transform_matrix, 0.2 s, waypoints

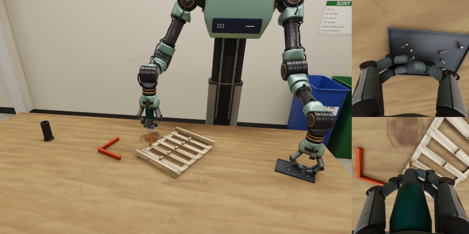R 413 -371 131, 2 -3 -100, -5 100 -3, 21, tips 0 -20 145, 12 20 146, -12 16 145. L 491 303 6, 0 0 -100, -36 -93 0, 9, tips 0 14 130, 12 -13 131, -12 -12 131. Base. Camera 1306 -138 605, -90 -11 -43, -13 99 1
right matrix: -0.999 -0.045 0.019 0.413 -0.046 0.999 -0.026 -0.371 -0.018 -0.026 -0.999 0.131; gripper: 0.021; thumb: 0.000 -0.020 0.145; index: 0.012 0.020 0.146; middle: -0.012 0.016 0.145
left matrix: 0.935 -0.355 -0.001 0.491 -0.355 -0.935 -0.004 0.303 0.000 0.004 -1.000 0.006; gripper: 0.009; thumb: 0.000 0.014 0.130; index: 0.012 -0.013 0.131; middle: -0.012 -0.012 0.131
base: 0.000 0.000 0.000

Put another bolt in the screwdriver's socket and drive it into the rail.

right matrix: -0.999 -0.043 0.015 0.412 -0.043 0.999 -0.021 -0.371 -0.014 -0.022 -1.000 0.125; gripper: 0.006; thumb: 0.000 0.003 0.134; index: 0.012 0.001 0.139; middle: -0.012 0.002 0.140
left matrix: 0.935 -0.355 -0.002 0.492 -0.355 -0.935 -0.004 0.302 0.000 0.004 -1.000 0.004; index: 0.012 -0.012 0.131; middle: -0.012 -0.012 0.130
